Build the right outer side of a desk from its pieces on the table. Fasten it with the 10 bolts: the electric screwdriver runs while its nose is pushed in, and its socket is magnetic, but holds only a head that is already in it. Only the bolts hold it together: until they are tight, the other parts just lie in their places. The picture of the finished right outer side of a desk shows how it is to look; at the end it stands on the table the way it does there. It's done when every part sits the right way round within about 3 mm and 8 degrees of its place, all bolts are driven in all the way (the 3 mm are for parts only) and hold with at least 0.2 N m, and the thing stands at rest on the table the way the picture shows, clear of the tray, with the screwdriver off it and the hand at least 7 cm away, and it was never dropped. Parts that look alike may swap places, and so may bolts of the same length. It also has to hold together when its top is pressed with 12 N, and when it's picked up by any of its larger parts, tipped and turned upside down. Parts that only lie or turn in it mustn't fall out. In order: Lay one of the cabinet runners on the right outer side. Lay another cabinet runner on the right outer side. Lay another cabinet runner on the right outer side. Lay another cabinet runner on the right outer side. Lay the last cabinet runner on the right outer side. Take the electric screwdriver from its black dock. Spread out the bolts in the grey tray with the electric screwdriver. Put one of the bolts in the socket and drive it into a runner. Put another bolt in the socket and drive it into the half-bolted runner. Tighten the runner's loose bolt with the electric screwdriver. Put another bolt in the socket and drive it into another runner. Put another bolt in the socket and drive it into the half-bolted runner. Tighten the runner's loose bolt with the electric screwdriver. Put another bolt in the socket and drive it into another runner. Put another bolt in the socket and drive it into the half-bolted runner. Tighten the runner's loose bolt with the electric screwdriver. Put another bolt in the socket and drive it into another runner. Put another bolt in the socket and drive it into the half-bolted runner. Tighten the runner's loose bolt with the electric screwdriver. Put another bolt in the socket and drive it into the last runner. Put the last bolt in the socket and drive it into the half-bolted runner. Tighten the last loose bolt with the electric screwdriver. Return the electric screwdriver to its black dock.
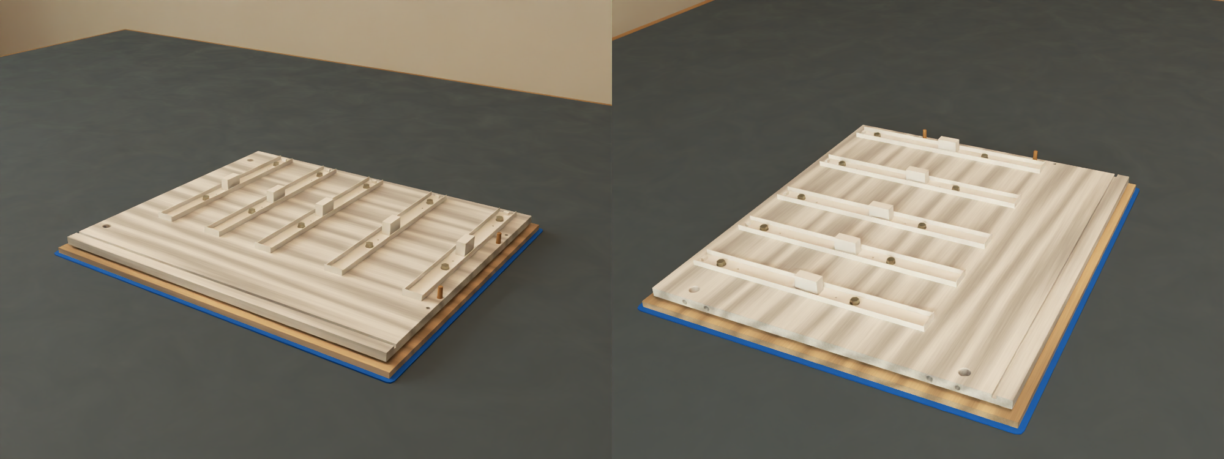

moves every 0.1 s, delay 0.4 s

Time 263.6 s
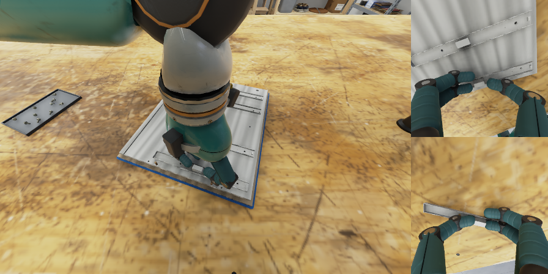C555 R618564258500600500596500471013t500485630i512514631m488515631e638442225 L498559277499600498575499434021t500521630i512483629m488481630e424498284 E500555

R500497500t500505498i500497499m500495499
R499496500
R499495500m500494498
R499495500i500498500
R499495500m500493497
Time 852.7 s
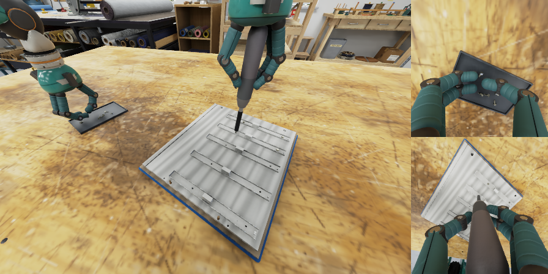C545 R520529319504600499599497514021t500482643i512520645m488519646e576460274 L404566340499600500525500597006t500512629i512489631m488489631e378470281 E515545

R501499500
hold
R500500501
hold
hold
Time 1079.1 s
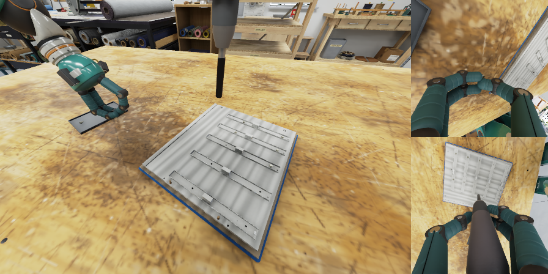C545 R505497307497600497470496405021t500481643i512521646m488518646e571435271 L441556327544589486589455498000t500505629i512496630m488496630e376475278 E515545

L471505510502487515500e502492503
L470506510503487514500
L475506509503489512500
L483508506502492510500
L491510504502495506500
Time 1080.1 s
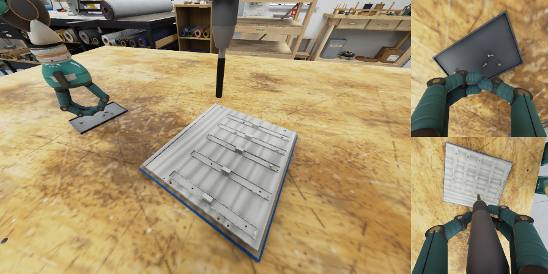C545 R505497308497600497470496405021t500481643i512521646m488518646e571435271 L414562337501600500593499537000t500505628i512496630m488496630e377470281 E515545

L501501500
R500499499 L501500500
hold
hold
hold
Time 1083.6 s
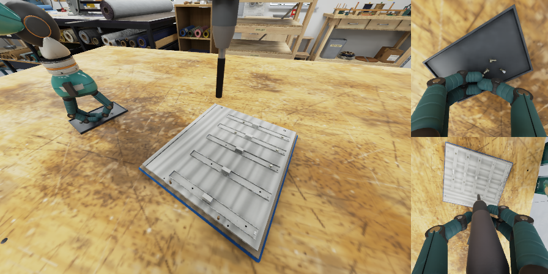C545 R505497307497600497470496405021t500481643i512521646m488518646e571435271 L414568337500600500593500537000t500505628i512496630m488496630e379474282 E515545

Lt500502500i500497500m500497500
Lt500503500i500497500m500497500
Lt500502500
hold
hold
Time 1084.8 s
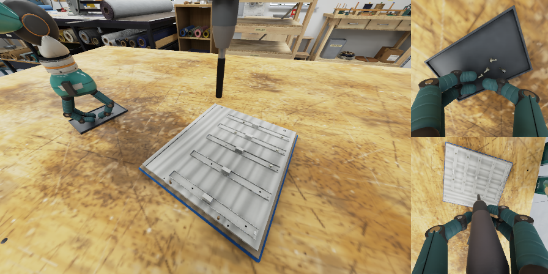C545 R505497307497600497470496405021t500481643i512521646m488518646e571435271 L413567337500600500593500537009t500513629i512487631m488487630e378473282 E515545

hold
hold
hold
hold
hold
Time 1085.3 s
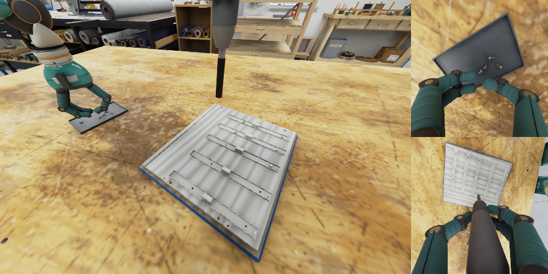C545 R505497307497600497470496405021t500481643i512521646m488518646e571435271 L413563337500600500593500537009t500513629i512487631m488487630e377471281 E515545

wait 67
L500500499500499500500
L499500499500496500500
L498499499500491500500
L497499499500479500500
L496499499500468500500
Rt500524488 L495499499500460500500
L494498499500456500500
L494498499500455500500
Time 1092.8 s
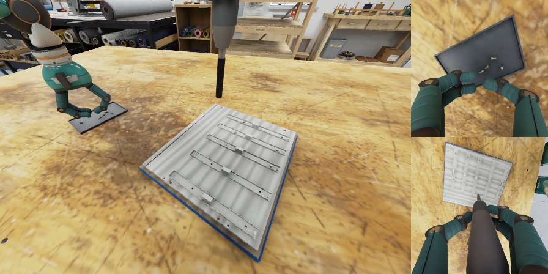C545 R505497307497600497470496405021t500481643i512521646m488518646e571435271 L413563337500600500588500547009t500513629i512487631m488487630e377471281 E515545

L494498500500456500500
L493498499500455500500e498495498
L493499498500455500500
L494498499501455500500
L494498499500455500500t500499500i500501500
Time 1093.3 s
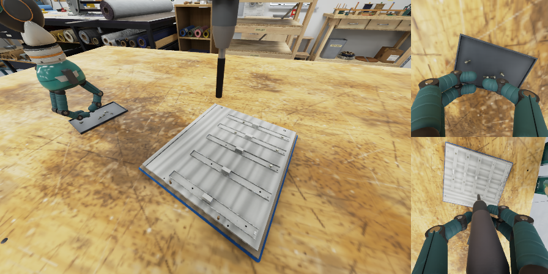C545 R505497307497600497470496405021t500481643i512521646m488518646e571435271 L410562336500600500532500595009t500513629i512487631m488487630e376470279 E515545

L494498499500455500500m500501500
L493499499500455500500
L493498499500455500500
L494498500500456500500
L495500499500459500500
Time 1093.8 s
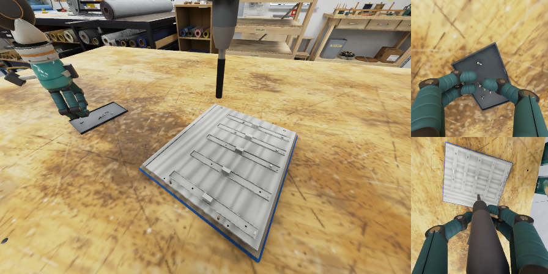C545 R505497307497600497470496405021t500481643i512521646m488518646e571435271 L407561336500600500451500587008t500513629i512488631m488487630e375469278 E515545

L496502499500465500500
L497505499500477500500
L499509499500488500500
L500511499
L500510500e503503504
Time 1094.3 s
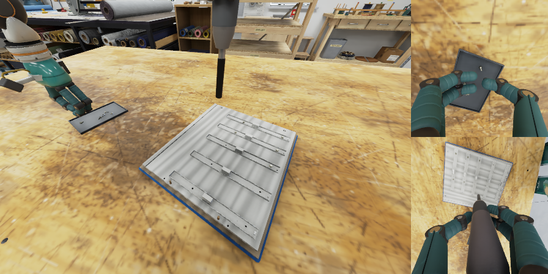C545 R505497307497600497470496405021t500481643i512521646m488518646e571435271 L403561336500600500404500527007t500512629i512488631m488488630e373468276 E515545

L500507500
hold
L500501500
hold
L500501500
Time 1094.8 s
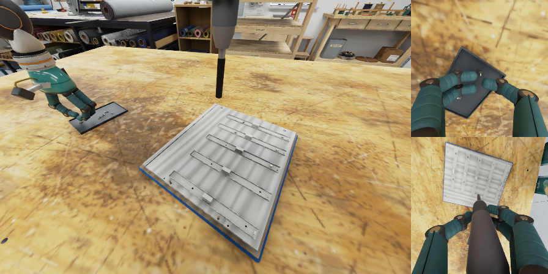C545 R505497307497600497470496405021t500481643i512521646m488518646e571435271 L403565335500600500401500511007t500512629i512488631m488488630e374470277 E515545

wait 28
L500503500
L500505500
L500507500
L500507500
L500505500
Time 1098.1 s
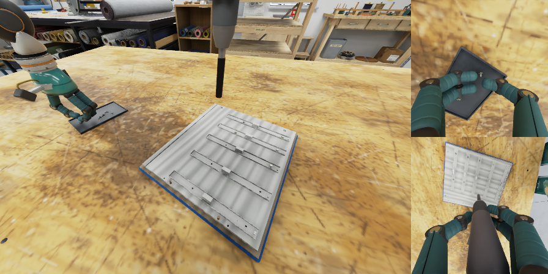C545 R505497307497600497470496405021t500481643i512521646m488518646e571435271 L403566335500600500401500511007t500512629i512488631m488488630e374470277 E515545

L499503500
hold
Lt500501500
hold
Lt500501501m500500501
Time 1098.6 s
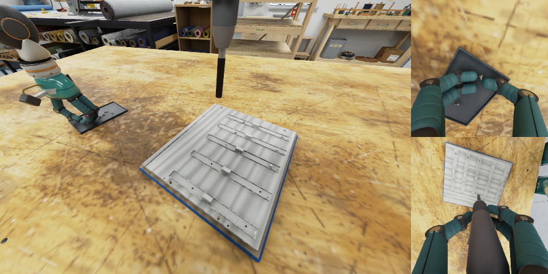C545 R505497307497600497470496405021t500481643i512521646m488518646e571435271 L403569335500600500401500511007t500512629i512488630m488488630e375472278 E515545

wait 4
L500500500m500499501
L500499500t500495500i500504500m500505500
Li500505500
Lt500495500i500505500m500505500
Lt500496500i500505500m500504500
Lt500500499i500501499m500501499
Lt500498498i500502498m500503498
Lt500497498i500503499m500503499
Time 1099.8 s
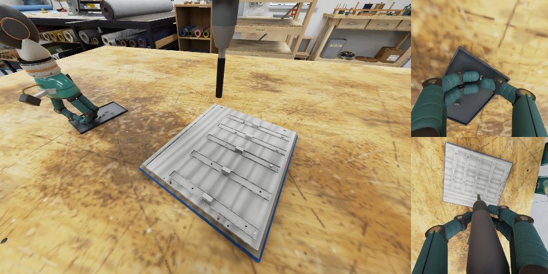C545 R505497307497600497470496405021t500481643i512521646m488518646e571435271 L403569335500600500401500511000t500509629i512492630m488492631e375472278 E515545

Lm500503499
Li500501500
R500499500 Li500501499
hold
hold
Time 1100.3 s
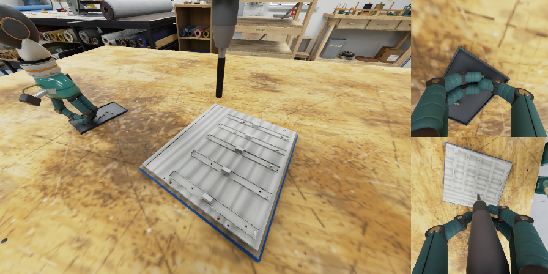C545 R505497307497600497470496405021t500481643i512521646m488518646e571435271 L403569336500600500401500511000t500506628i512496630m488496630e375472278 E515545

hold
L500499500
L500498500
L500496500
L500495500
L500494500
L500494500
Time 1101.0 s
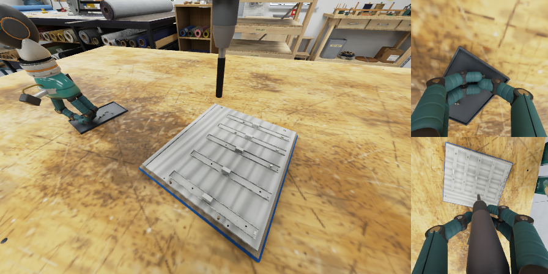C545 R505497307497600497470496405021t500481643i512521646m488518646e571435271 L403569335500600500401500511000t500505628i512496630m488496630e375472278 E515545

L500494500
L500495500
hold
hold
hold
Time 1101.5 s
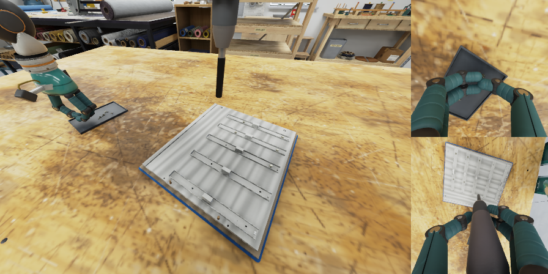C545 R505497307497600497470496405021t500481643i512521646m488518646e571435271 L403566336500600500401500511000t500505628i512496630m488496630e374470277 E515545

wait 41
Li500501500
hold
hold
hold
hold
hold
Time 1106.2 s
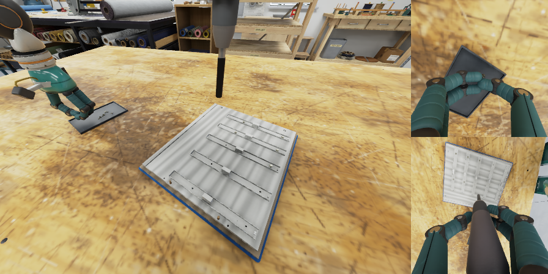C545 R505497307497600497470496405021t500481643i512521646m488518646e571435271 L403565336500600500401500511000t500505628i512496630m488496630e374470277 E515545

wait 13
L500499500
L500497500
L500493500
L502489499500502499500
L505487498499505498500
L511491497499511496500
L516495496499517493500
L518498494499521492500
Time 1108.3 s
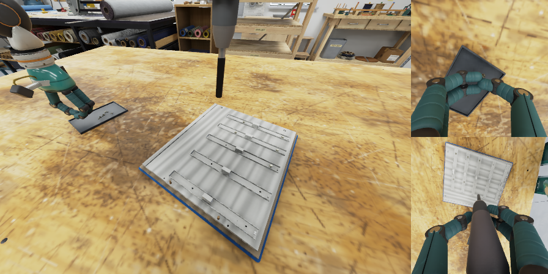C545 R505497307497600497470496405021t500481643i512521646m488518646e571435271 L403563336500600500401500511000t500506628i512496630m488496630e374469277 E515545

L518498494499522491500
L519498494500523490500
L519497494501523490500
L520496494501523490500
L520496495502523489500
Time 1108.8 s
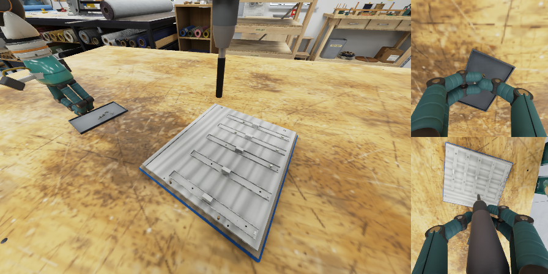C545 R505497307497600497470496405021t500481643i512521646m488518646e571435271 L409559334508600497406509534000t500506628i512496630m488496630e373468276 E515545

L519498495503522489500
L519498495504522489500
L520497494505522489500
L519497493505522489500
L519498493506522489500
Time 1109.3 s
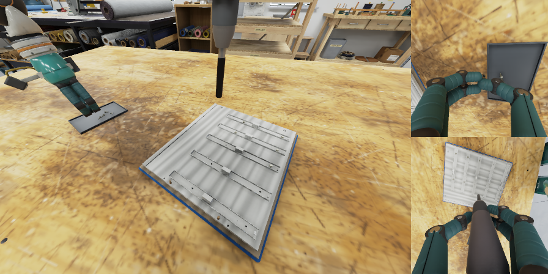C545 R505497307497600497470496405021t500481643i512521646m488518646e571435271 L420557331525597492432523569000t500506628i512496630m488496630e373469276 E515545

L519498494507521488500
L519498494507520488500
L518497495508520488500
L518497494509520488500
L519498494509520487500
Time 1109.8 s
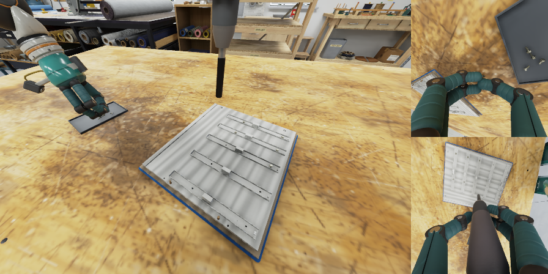C545 R505497307497600497470496405021t500481643i512521646m488518646e571435271 L431556327539591488470525592000t500506628i512496630m488496630e373473276 E515545

L520497494510519487500
L519497495510518487500
L520498494511518487500
L519498494512518487500
L519498494512517487500
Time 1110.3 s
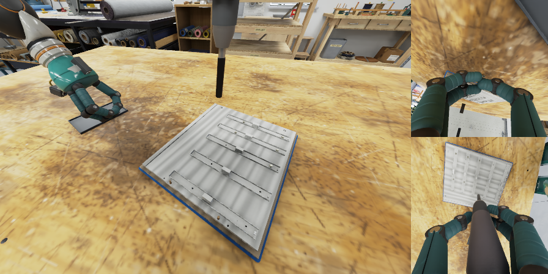C545 R505497307497600497470496405021t500481643i512521646m488518646e571435271 L442554324554583483511513599000t500506628i512496630m488496630e374478275 E515545

L519498494513517486500
L519498494513516486500
L519497495514515486500e505513499
L520498495514515486500
L521498494515514486500
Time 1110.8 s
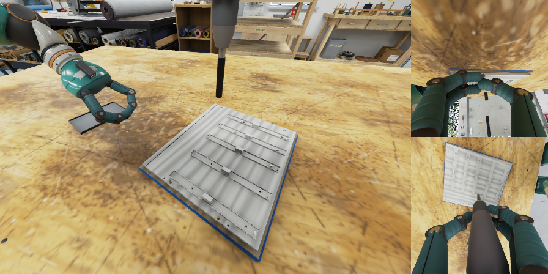C545 R505497307497600497470496405021t500481643i512521646m488518646e571435271 L452553321566572480543486589000t500506628i512496630m488496630e375485274 E515545

L519499493515513486500
L519497494516513485500
L519498494516512485500
L520498493516512485500
L520498493517511485500
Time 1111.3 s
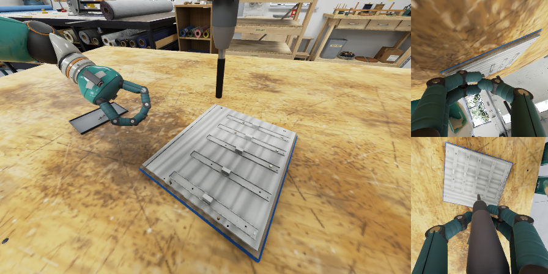C545 R505497307497600497470496405021t500481643i512521646m488518646e571435271 L463552318577559476557452566000t500506628i512496630m488496630e378494274 E515545

L520498493518510485500
L519498494518509485500
L518498494517509485500
L518498494518508485500i500502499
L518498493518507485500
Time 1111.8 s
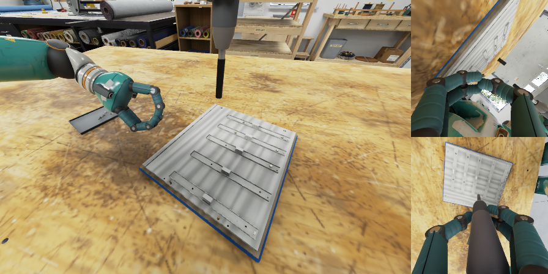C545 R505497307497600497470496405021t500481643i512521646m488518646e571435271 L474550315586544474551421534000t500506628i512496630m488496630e382504271 E515545

L519498493519506485500
L520498493519506484500
L520499493519505484500
L521498493519504485500
L521497494519504485500
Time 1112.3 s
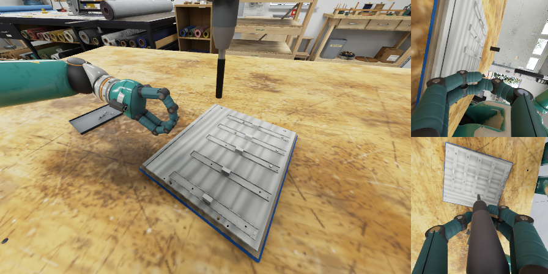C545 R505497307497600497470496405021t500481643i512521646m488518646e571435271 L484549311592529472530404498000t500506628i512496630m488496630e389515268 E515545

L521497495519503485500
L520498495518502485500
L519499495517501486500
L517499496513500489500
L514499496508500493500
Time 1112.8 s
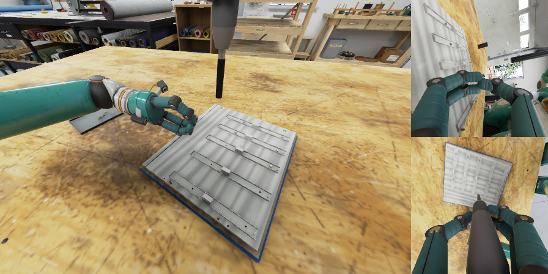C545 R505497307497600497470496405021t500481643i512521646m488518646e571435271 L495547308595512471500408462000t500506628i512496630m488496630e398525264 E515545

L511499496504500497500
L509500496
L506500497
L503500499
L501500500
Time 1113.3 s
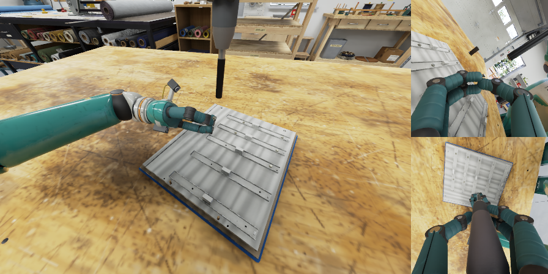C545 R505497307497600497470496405021t500481643i512521646m488518646e571435271 L505546306596499471481423439000t500506628i512496630m488496630e408532262 E515545

hold
hold
hold
hold
hold
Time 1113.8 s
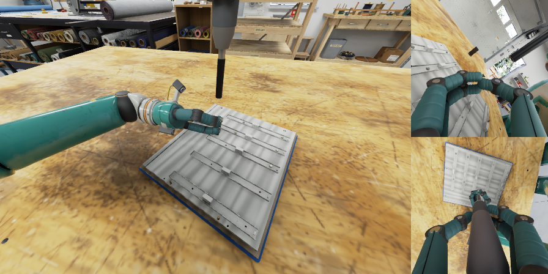C545 R505497307497600497470496405021t500481643i512521646m488518646e571435271 L508546305596499471480424438000t500506628i512496630m488496630e410532262 E515545

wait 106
R500499500500499500500
R500500500500496500500
R500503499500490500500
R501508498500481500500
R502511498500475500500
R503513497500473500500
R503511498500478500500
R502509499500486500500
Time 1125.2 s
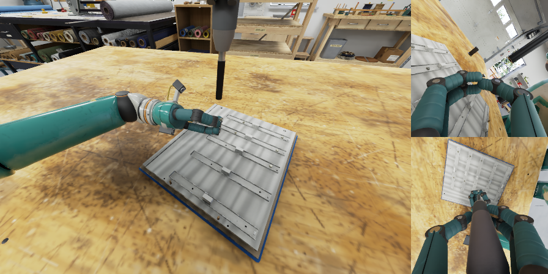C545 R505498307497600496481496402021t500481643i512521646m488518646e571436271 L508546305596499471480424438000t500506628i512496630m488496630e410532262 E515545

R501507500500494500500
R500506500500498500500
R500505500
hold
R499501500
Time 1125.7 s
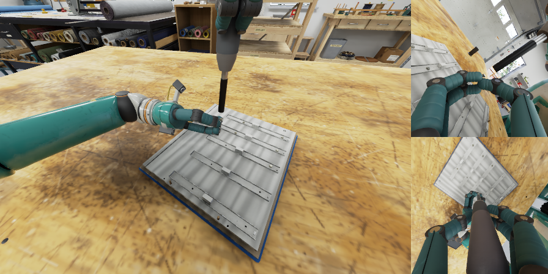C545 R506504306498600496518496402021t500481643i512521646m488518646e572441273 L508546305596499471480424438000t500506628i512496630m488496630e410532262 E515545

hold
R500499499
hold
hold
hold
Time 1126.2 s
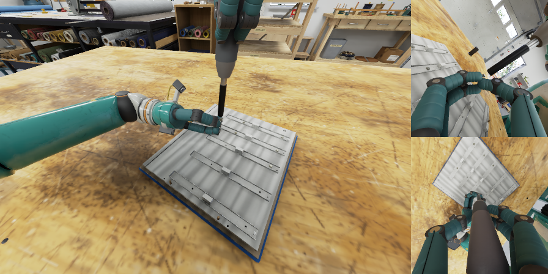C545 R506507306498600496519496402021t500481643i512521646m488518646e572442273 L508546305596499471480424438000t500506628i512496630m488496630e410532262 E515545

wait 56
R500500500
R501502501
R501503501
R501502500
R501501499
hold
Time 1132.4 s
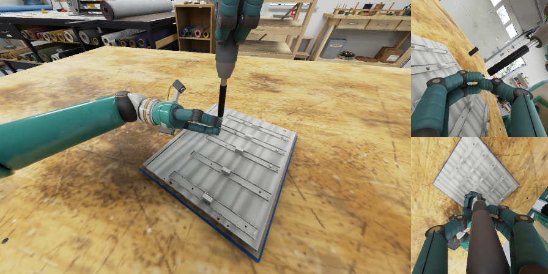C545 R506507306498600496518496402021t500481643i512521646m488518646e572442273 L508546305596499471480424438000t500506628i512496630m488496630e410532262 E515545

R500500500
R500500501
hold
R500500499
hold
